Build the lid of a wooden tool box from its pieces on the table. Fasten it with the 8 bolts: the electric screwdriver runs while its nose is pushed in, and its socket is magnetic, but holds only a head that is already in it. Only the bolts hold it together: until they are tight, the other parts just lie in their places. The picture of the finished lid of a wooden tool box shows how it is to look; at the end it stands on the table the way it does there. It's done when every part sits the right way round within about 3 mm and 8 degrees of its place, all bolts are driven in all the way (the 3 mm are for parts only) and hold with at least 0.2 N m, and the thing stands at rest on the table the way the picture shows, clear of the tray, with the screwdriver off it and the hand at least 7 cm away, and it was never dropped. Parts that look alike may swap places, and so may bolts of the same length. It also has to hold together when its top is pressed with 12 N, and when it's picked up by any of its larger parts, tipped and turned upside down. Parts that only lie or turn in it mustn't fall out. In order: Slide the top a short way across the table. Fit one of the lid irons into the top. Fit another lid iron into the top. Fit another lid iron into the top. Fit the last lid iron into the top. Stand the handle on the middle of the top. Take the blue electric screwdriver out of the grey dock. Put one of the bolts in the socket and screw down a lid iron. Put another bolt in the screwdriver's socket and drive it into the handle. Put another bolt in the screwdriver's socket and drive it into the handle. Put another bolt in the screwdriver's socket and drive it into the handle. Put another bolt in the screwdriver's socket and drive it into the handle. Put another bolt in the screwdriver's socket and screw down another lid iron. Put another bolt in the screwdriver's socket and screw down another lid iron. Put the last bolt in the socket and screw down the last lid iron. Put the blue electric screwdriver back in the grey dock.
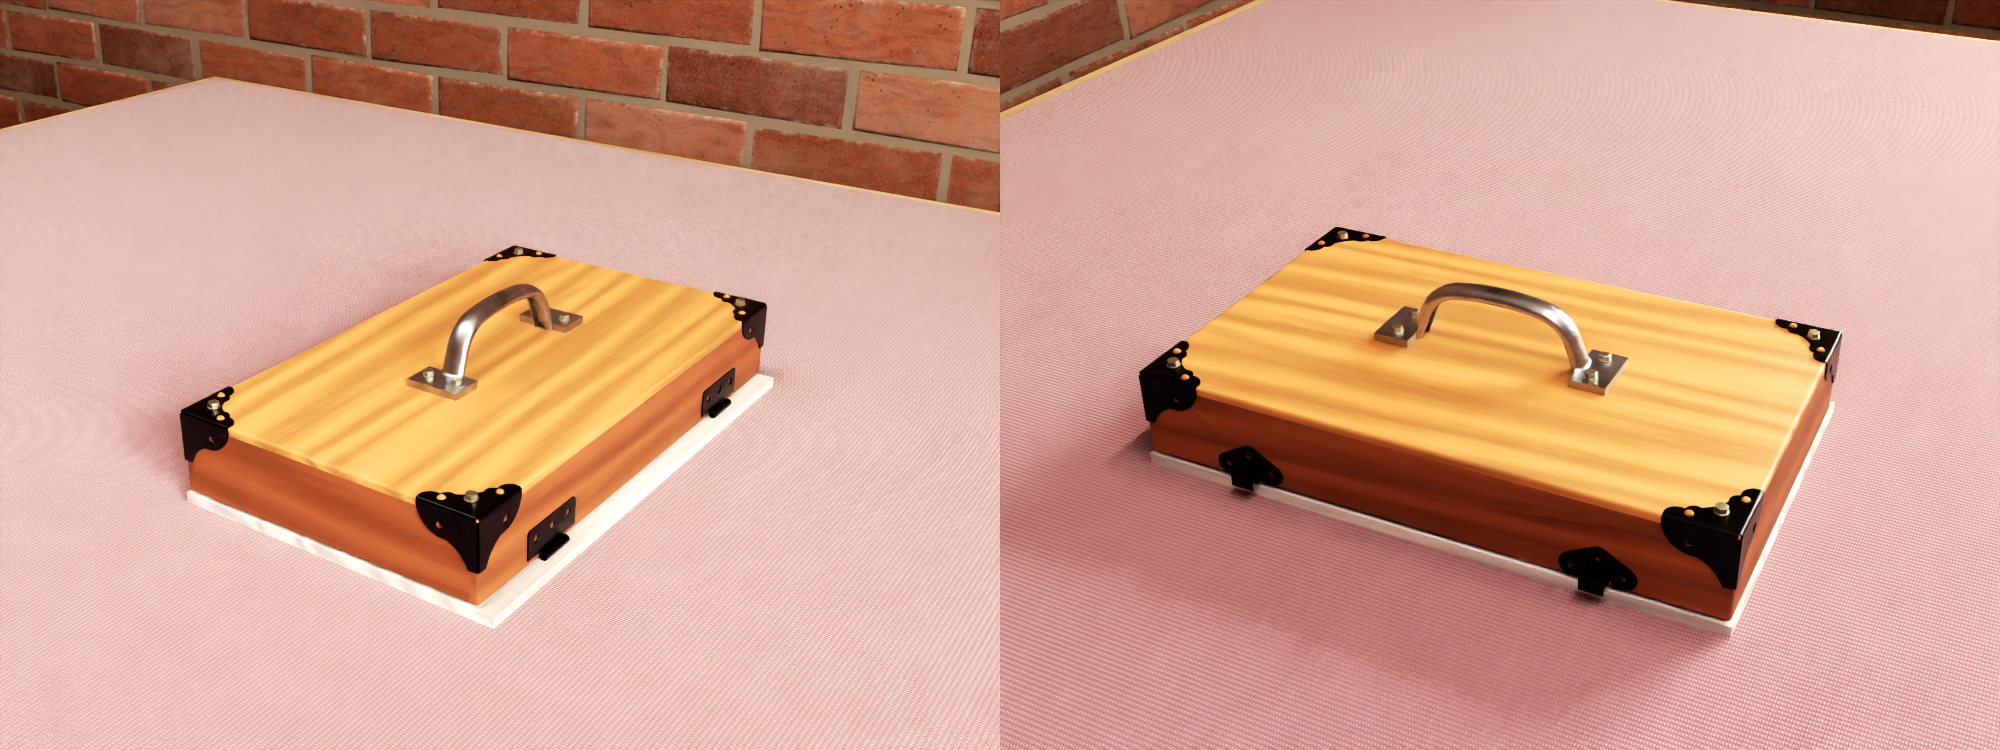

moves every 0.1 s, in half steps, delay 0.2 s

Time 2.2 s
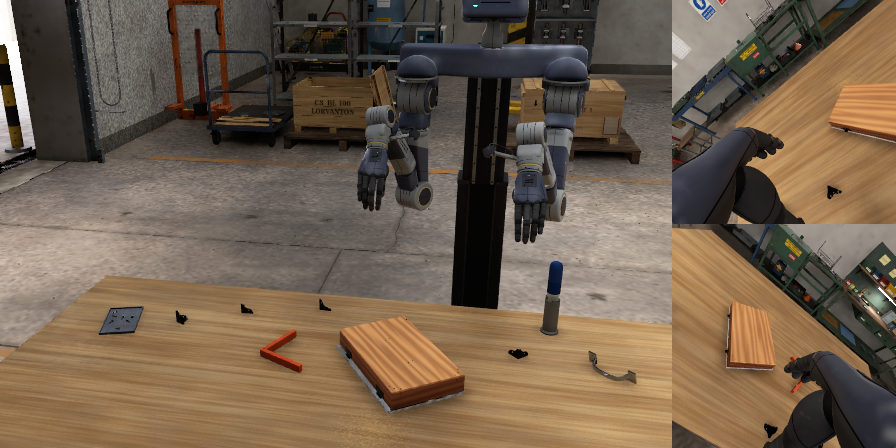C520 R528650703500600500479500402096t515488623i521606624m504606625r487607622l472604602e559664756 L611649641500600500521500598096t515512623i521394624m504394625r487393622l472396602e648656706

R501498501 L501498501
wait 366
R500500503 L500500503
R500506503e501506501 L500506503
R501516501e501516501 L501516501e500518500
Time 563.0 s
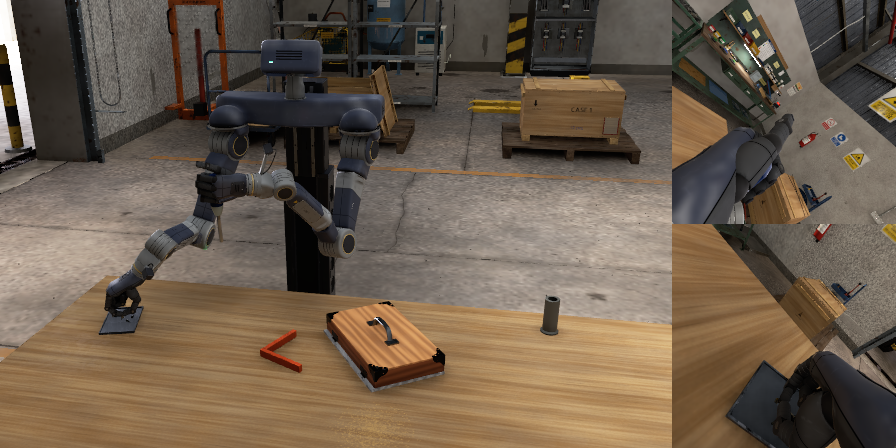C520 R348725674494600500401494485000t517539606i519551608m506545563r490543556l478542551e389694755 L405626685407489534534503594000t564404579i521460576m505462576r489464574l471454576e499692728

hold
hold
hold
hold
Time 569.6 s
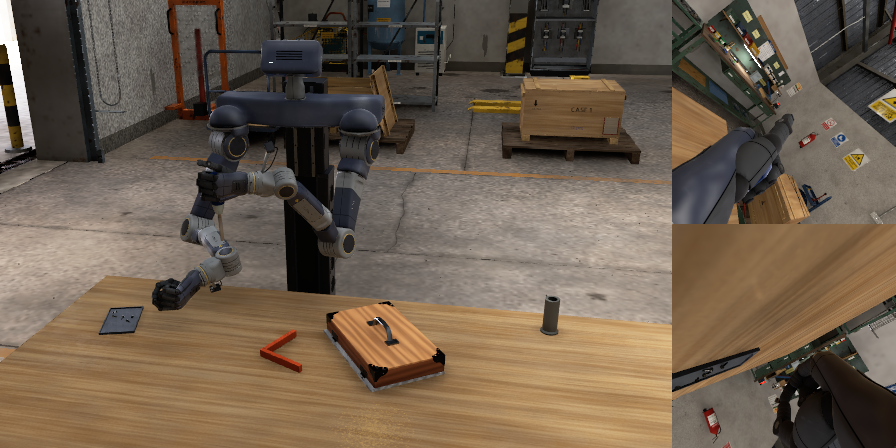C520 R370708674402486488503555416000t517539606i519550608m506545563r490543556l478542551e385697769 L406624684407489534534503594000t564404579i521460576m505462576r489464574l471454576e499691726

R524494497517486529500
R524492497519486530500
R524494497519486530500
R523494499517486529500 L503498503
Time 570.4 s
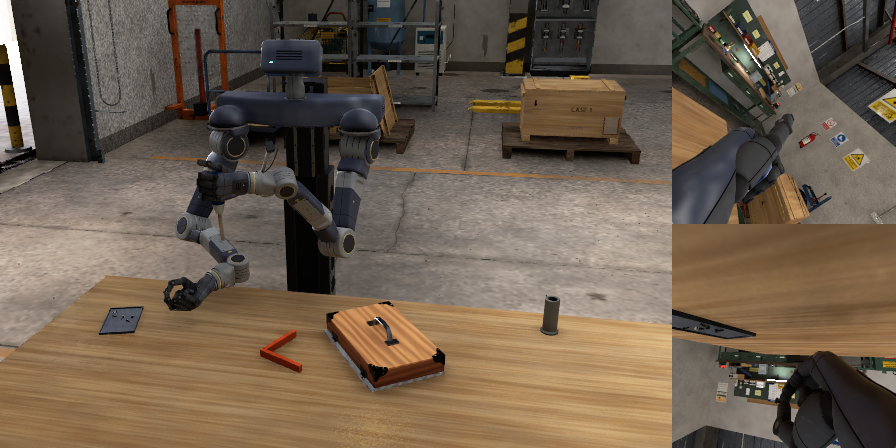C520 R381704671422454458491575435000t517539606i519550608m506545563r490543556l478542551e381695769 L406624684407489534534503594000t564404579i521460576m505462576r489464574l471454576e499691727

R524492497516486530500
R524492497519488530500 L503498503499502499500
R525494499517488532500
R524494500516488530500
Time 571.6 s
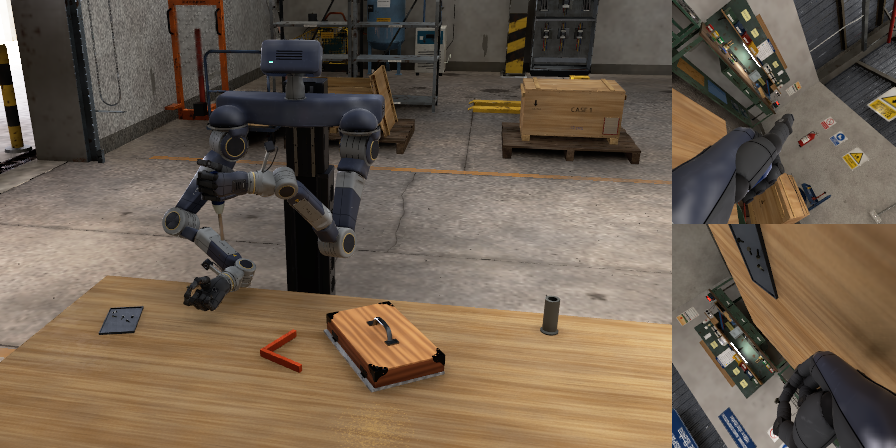C520 R400701669480439424449573455000t517539606i519550608m506545563r490543556l478542551e373689765 L406624683407490535535503594000t564404579i521460576m505462576r489464574l471454576e499691726

R528494501513490533500
R528496501513490533500
R530496503512490535500
R531496504509490535500
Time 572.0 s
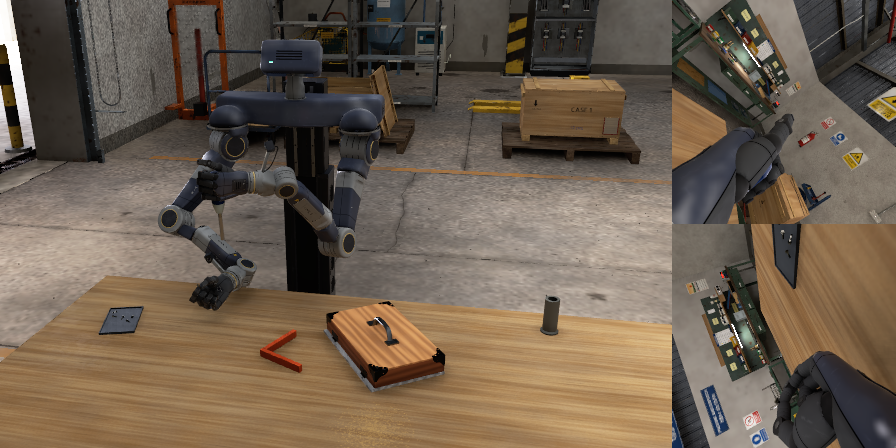C520 R407700668502444417435562456000t517539606i519550608m506545563r490543556l478542551e369686762 L406624683407490535535503594000t564404579i521460576m505462576r489464574l471454576e499691726

R530498505506490535500
R530500505506490535500 L504496501
R533502505506490535500
R534502507506490535500
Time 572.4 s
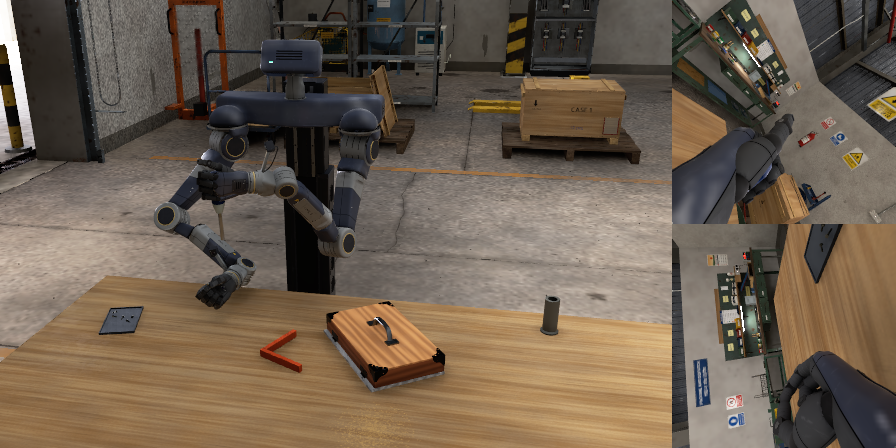C520 R414700669522453415424546455000t517539606i519550608m506545563r490543556l478542551e367682759 L406624683407490535535503594000t564404579i521460576m505462576r489464574l471454576e499691726

R533500508506492535500
R533500508506492535500
R533500505506490535500
R531500504506490532500
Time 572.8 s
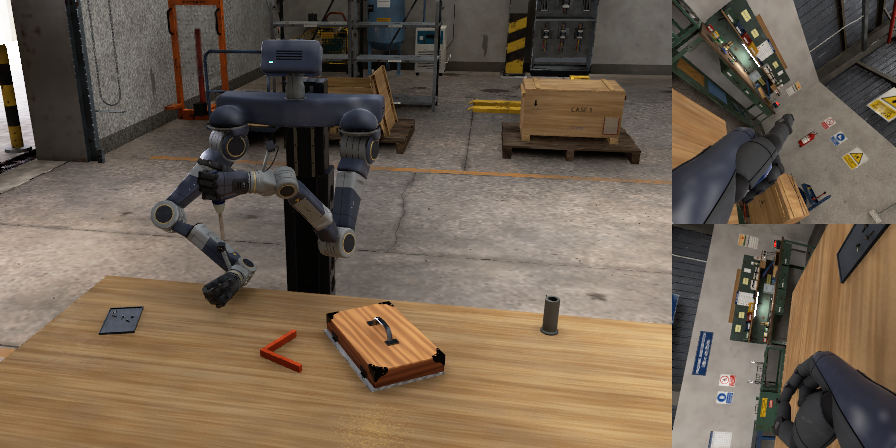C520 R421702670539465415417527451000t517539606i519550608m506545563r490543556l478542551e366680756 L406623683407490535535503594000t564404579i521460576m505462576r489464574l471454576e499691726

R527500506504492528500
R524500506503494524500
R521500503503494521500
R517498502502496518500 L503496503
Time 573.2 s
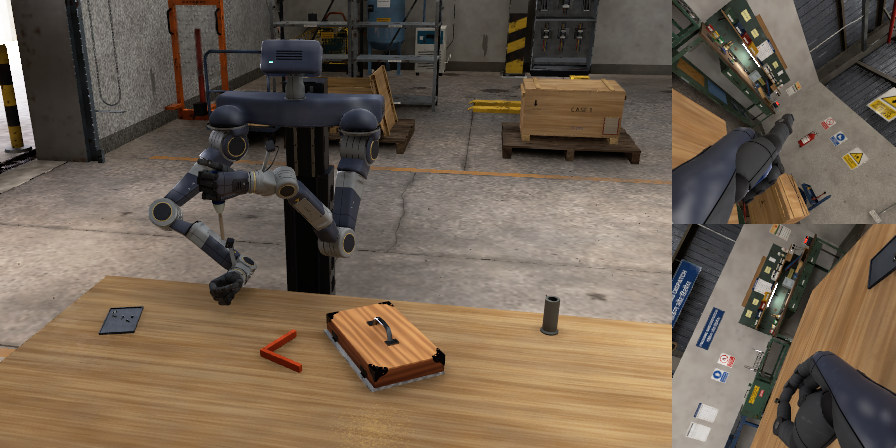C520 R429703671552480417416508446000t517539606i519550608m506545563r490543556l478542551e365677752 L406623683407490535535503594000t564404579i521460576m505462576r489464574l471454576e499691726

R513498504502496513500
R510500504500498508500
hold
R503498503501500501500
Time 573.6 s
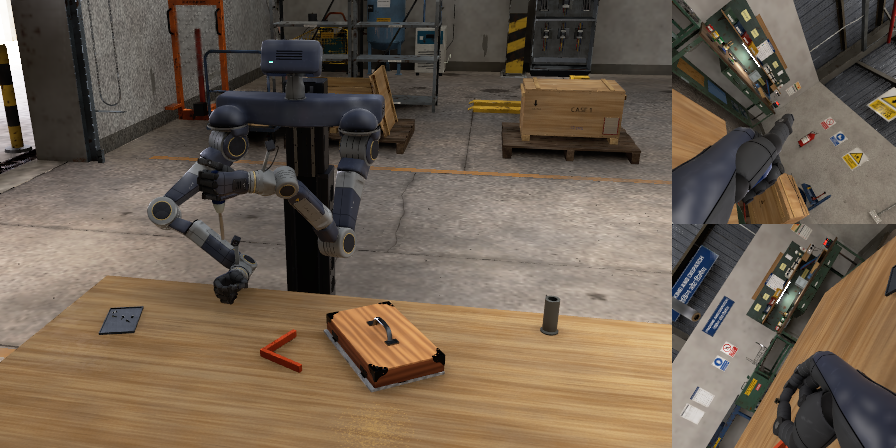C520 R431703671556487418417501444000t517539606i519550608m506545563r490543556l478542551e365676751 L406623683407490535535503594000t564404579i521460576m505462576r489464574l471454576e499691726

L501498501
hold
hold
hold
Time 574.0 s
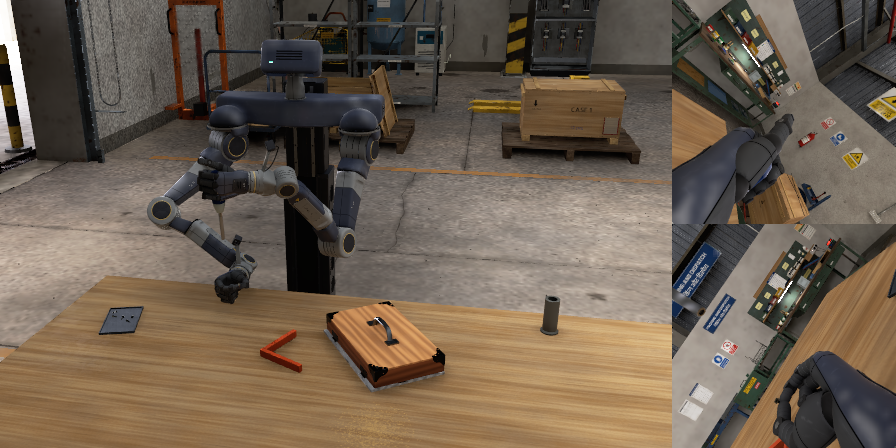C520 R432703671556488418417500444000t517539606i519550608m506545563r490543556l478542551e365675751 L406623683407490535535503594000t564404579i521460576m505462576r489464574l471454576e499691726

hold
hold
hold
hold
hold
Rt501505497
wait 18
Ri501497499 L503498503
L510506498499494499500
L519518490497488500500
L526532483496482502500
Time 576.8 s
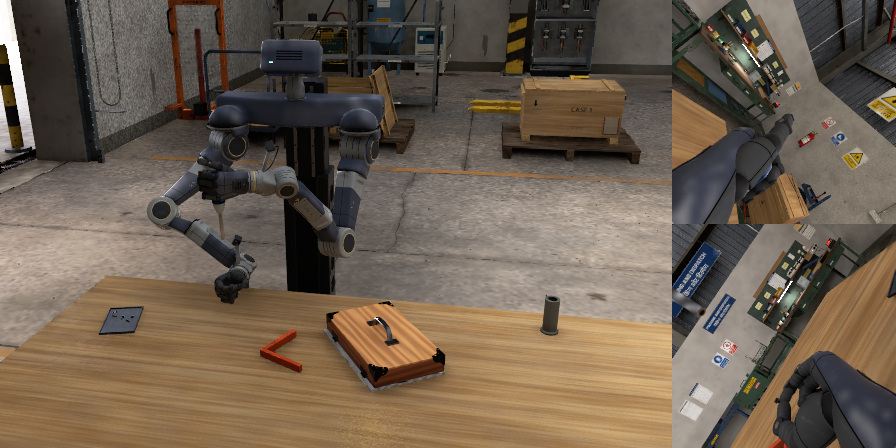C520 R432703671556488418417500444000t517539606i520550608m506545563r490543556l478542551e365675751 L406624683407490535535503594000t564404579i521460576m505462576r489464574l471454576e499691726

Ri500497498 L531542477493478502500
L535548475493474502500
L537550477493472502500
L530548481493476502500
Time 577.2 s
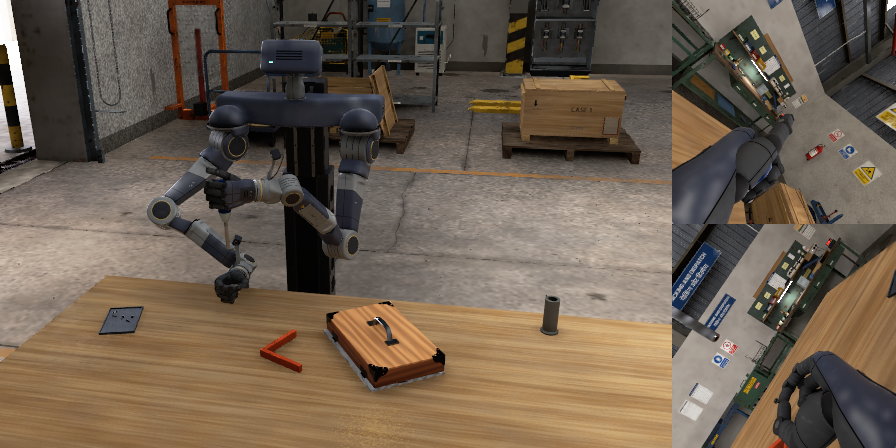C520 R432703671556488418417500444000t517540606i520551608m506545563r490543556l478542551e365675751 L412632678403489521521507598000t564404579i521460576m505462576r489464574l471454576e504697736

L525546484496482502500
L514544491497490500500
L505540497499496499500
L501532501
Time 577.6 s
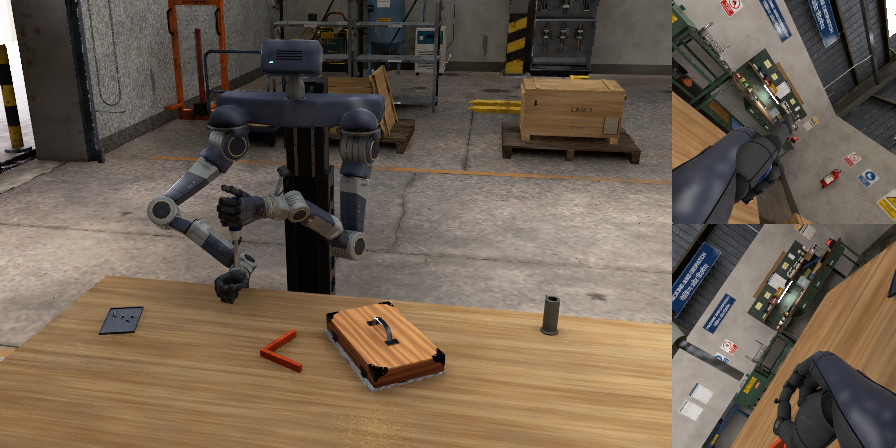C520 R432703671556488418417500444000t517540606i519551608m506545563r490543556l478542551e365675751 L418642673401488506504511599000t564404579i521460576m505462576r489464574l471454576e509701745

Rt501504498 L502524504
L503514503
hold
L501498501
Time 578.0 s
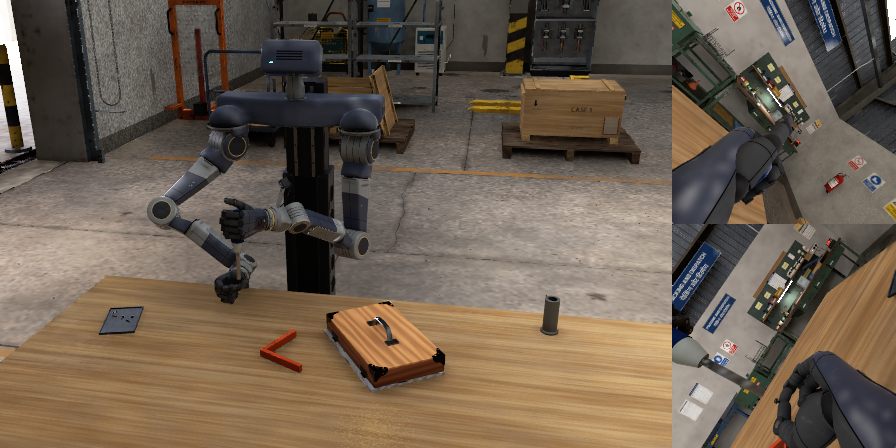C520 R432703671556488418417500444000t517540606i519551608m506545563r490543556l478542551e365675751 L418649673401488505504511599000t564404579i521460576m505462576r489464574l471454576e511702748

hold
hold
Ri501496497
hold
hold
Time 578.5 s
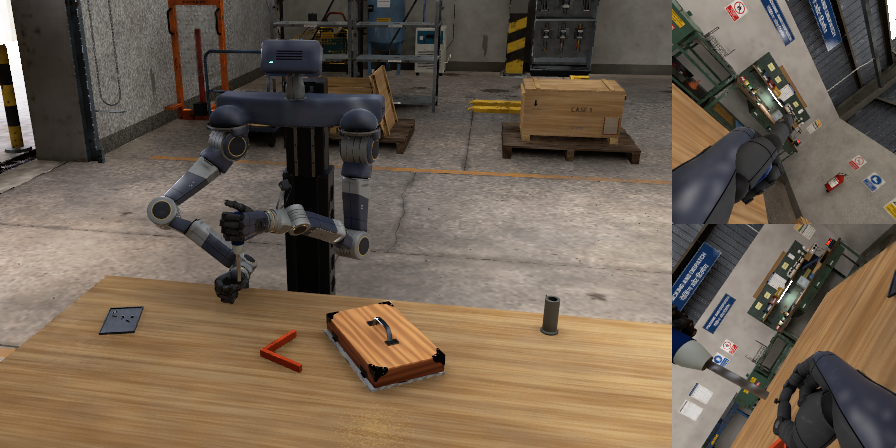C520 R432703671556488418417500444000t517540606i520551608m506545563r490543556l478542551e365675751 L418650672401488505504511599000t564404579i521460576m505462576r489464574l471454576e511702748

hold
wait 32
Rt502503498
hold
hold
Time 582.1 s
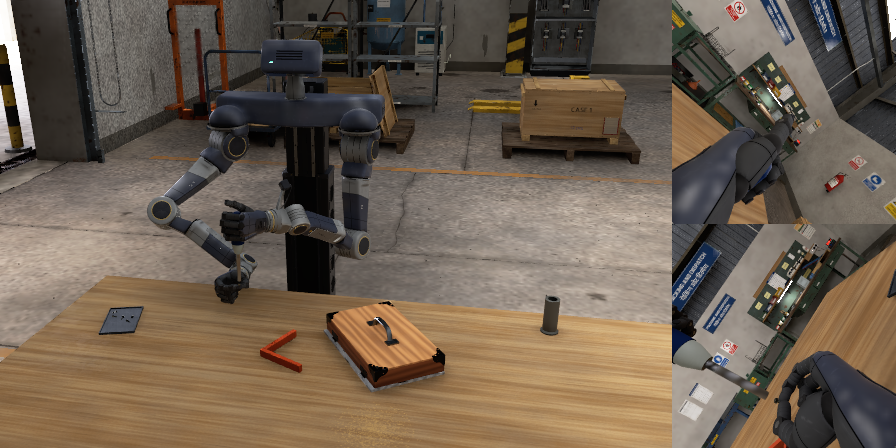C520 R432703671556488418417500444000t517540606i520551608m506545563r490543556l478542551e365675751 L418650672401488505504511599000t564404579i521460576m505462576r489464574l471454576e511702748

Rt501504498
hold
hold
hold
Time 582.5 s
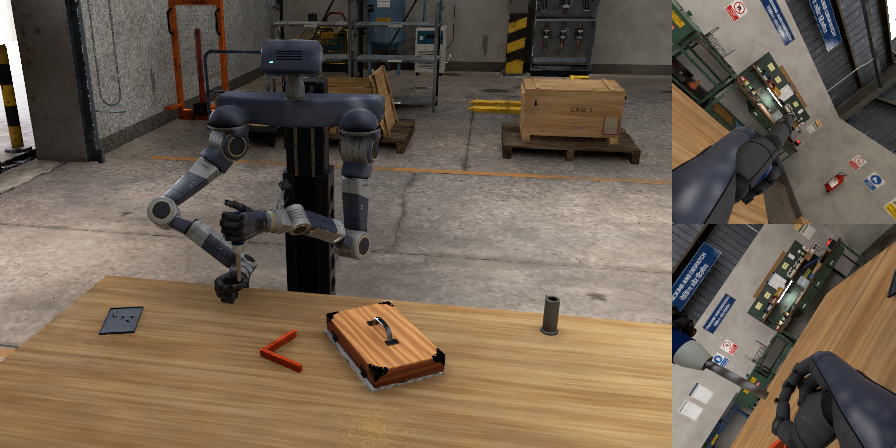C520 R432703671556488418417500444000t518539606i520550608m506545563r490543556l478542551e365675751 L418650672401488505504511599000t564404579i521460576m505462576r489464574l471454576e511702748

hold
Rt500504499
Rt500504498m500500501r500500501 L500504506
Rr500501500 L499510507
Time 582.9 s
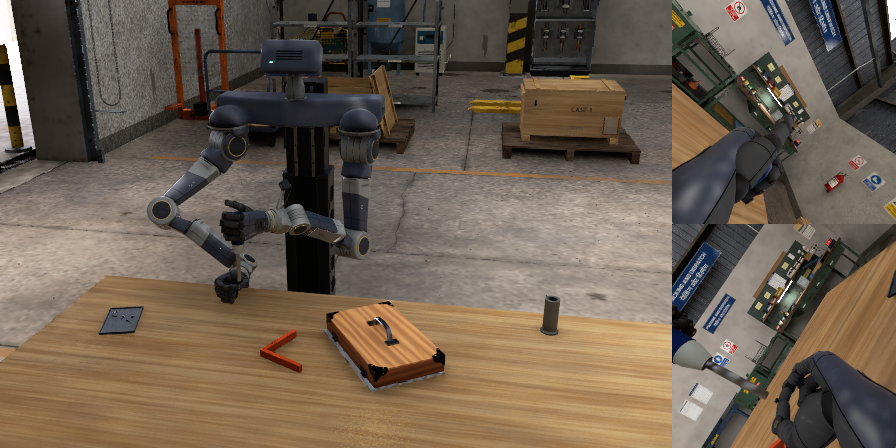C520 R432703671556488418417500444000t519540606i520550608m506545563r490543556l478542551e365675751 L418650672401488505504511599000t564404579i521460576m505462576r489464574l471454576e511702748

Rt500505498m500500499 L500508506
Rm500500499
hold
Ri500496498
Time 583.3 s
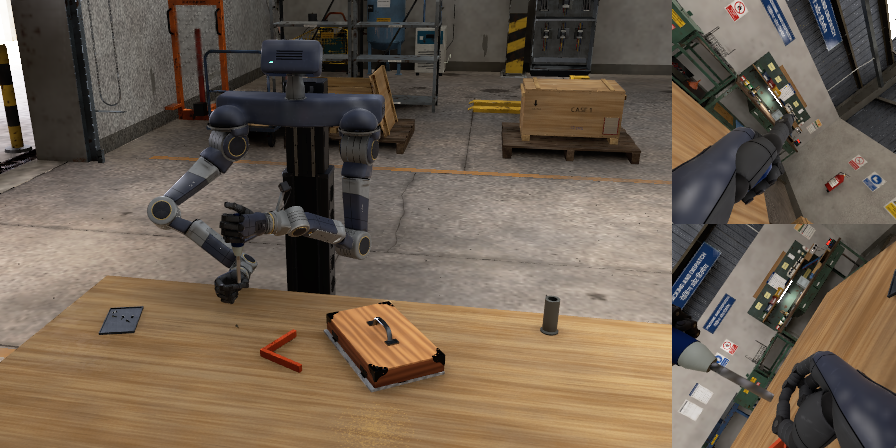C520 R432703671556488418417500444000t518540606i520550607m506545563r490543556l478542551e365675751 L418651673401488505504511599000t564404579i521460576m505462576r489464574l471454576e511702749

hold
hold
hold
hold
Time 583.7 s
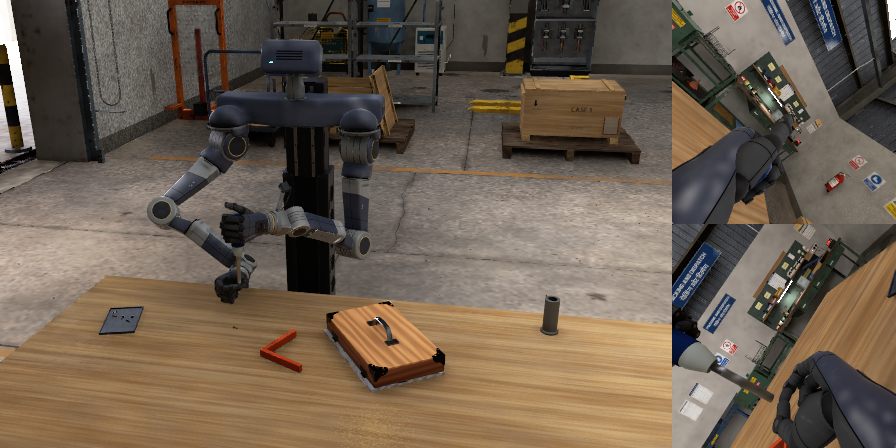C520 R432703671556488418417500444000t518540607i520550607m506545563r490543556l478542551e365675751 L418651673401488505504511599000t564404579i521460576m505462576r489464574l471454576e511702749

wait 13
L503496503
L503486503
L504478501
L504484501
hold
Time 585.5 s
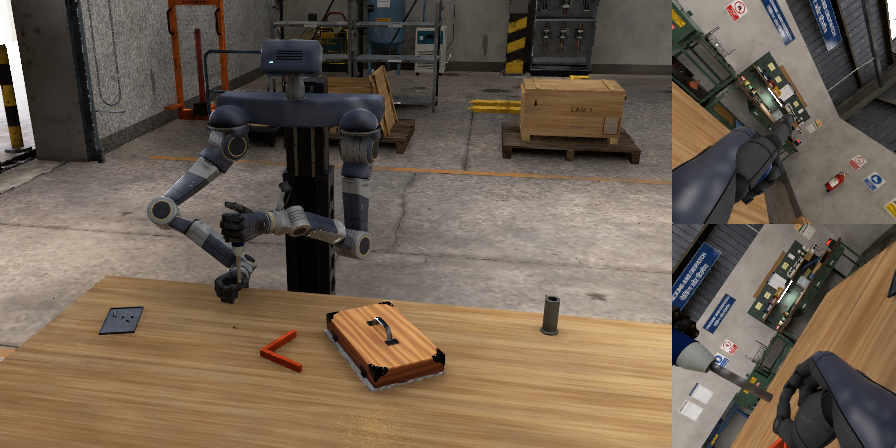C520 R432703671556488418417500444000t518540607i519550607m506545562r490543556l478542551e365675751 L418650673401488505504511599000t564404579i521460576m505462576r489464574l471454576e511702748

hold
L501498501500498500500
hold
hold
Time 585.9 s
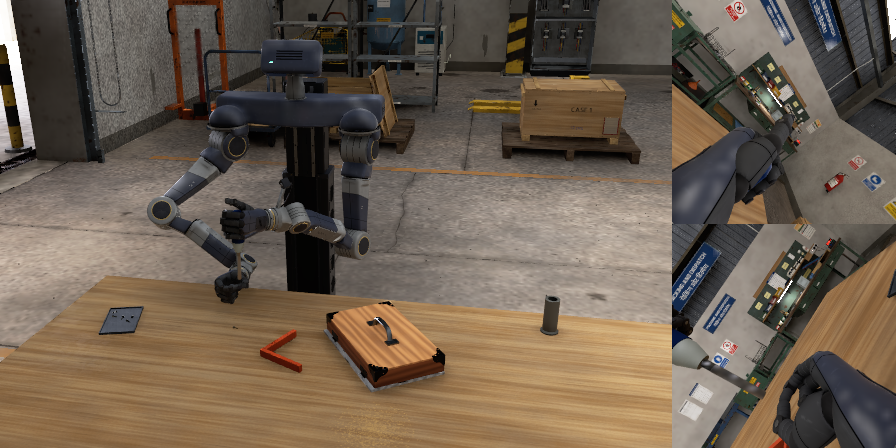C520 R432703671556488418417500444000t518540607i519550607m506545562r490543556l478542551e365675751 L418649673401488505503511599000t564404579i521460576m505462576r489464574l471454576e511702748

hold
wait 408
B500499504
B499496516
B499493533
